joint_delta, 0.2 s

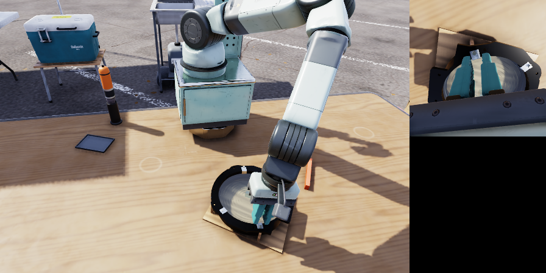R joints -42 67 -50 98 61 46 154, 502 19 81, 2 -10 -99, -16 -98 10, 16. Camera 814 -186 591, -77 16 -62, 18 98 2

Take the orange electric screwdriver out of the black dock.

R496455476530471515480540
